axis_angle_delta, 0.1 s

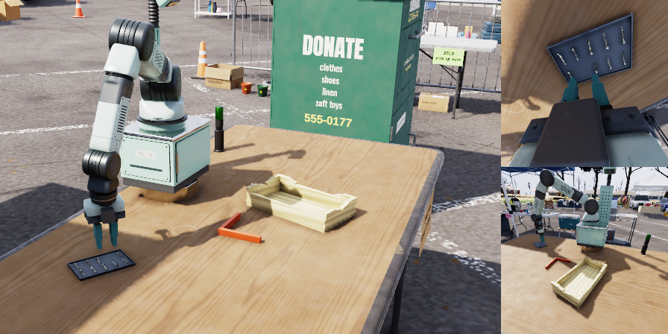R 96 -483 51, -5 5 -100, -65 -76 0, 28. Camera 987 -1631 770, -37 87 -34, 92 39 2

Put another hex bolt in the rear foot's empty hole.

position: -1.3 -1.9 -1.1; rotation: -0.50 -0.61 0.61 4.8
